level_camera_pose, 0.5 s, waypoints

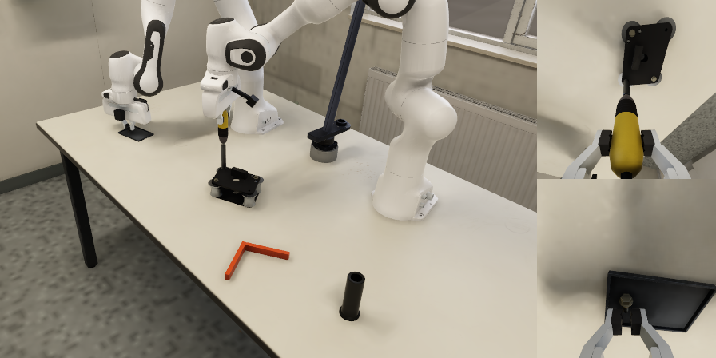R -507 792 1618, 0 100 0, 90 0 -43, 9. L -112 583 1278, 1 100 0, -32 0 -95, 31. Camera 818, 2 53 85, 100 -4 0
R373698654500600500590500457009 L472646570501600500468500405031

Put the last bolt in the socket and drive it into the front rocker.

R373700655500600500590501457010 L472647569500600500468500405000
